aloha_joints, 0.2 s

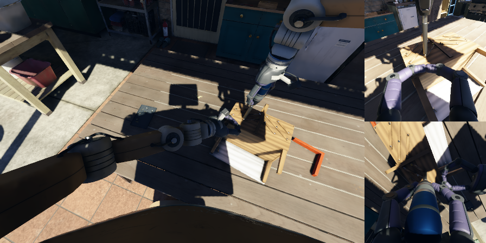R joints 114 21 -128 78 -66 27 26, 470 -268 273, -1 0 -100, -50 87 0, 22, tips 0 -20 145, 0 19 146. L joints 44 -8 -81 61 -2 -15 136, 444 -216 176, 47 -80 -38, -86 -50 0, 0, tips 0 7 129, 0 -4 130. Torso joints 583. Base. Head 0 55. Camera 91 -2 682, 57 0 -82, 0 -100 0
[0.774, -0.142, -1.418, 1.058, -0.034, -0.263, 2.369, 0.00, 0.000, 0.007, 0.129, 0.000, -0.004, 0.130, 1.985, 0.358, -2.227, 1.354, -1.160, 0.476, 0.445, 0.18, 0.000, -0.020, 0.145, 0.000, 0.019, 0.146, 0.583, 0.000, 0.000, 0.000, 0.000, 0.959]

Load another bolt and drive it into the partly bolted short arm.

[0.774, -0.142, -1.418, 1.058, -0.035, -0.263, 2.370, 0.00, 0.000, 0.004, 0.128, 0.000, 0.000, 0.128, 1.987, 0.362, -2.225, 1.361, -1.161, 0.473, 0.447, 0.06, 0.000, 0.001, 0.135, 0.000, -0.011, 0.131, 0.583, 0.000, 0.000, 0.001, 0.000, 0.958]
